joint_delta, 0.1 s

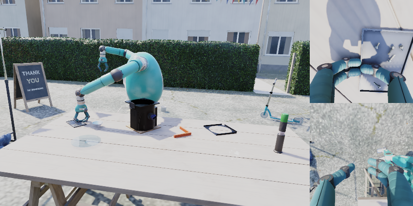R joints 66 90 -45 107 101 -98 -131, 396 -390 297, 0 0 -100, -97 23 0, 30, tips 0 -24 145, 12 23 147, -12 23 146. L joints 52 72 -70 73 -91 62 49, 451 486 -2, 1 -1 -100, 79 61 1, 0, tips 0 7 125, 12 -9 129, -12 -9 129. Torso joints 489. Base. Camera 62 2084 587, -10 -96 -26, -99 10 3

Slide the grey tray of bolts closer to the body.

R501499500500500499501501t500500500i500500500m500499500 L499498500498500499499500t500491496i500510495m500510495 B500500500
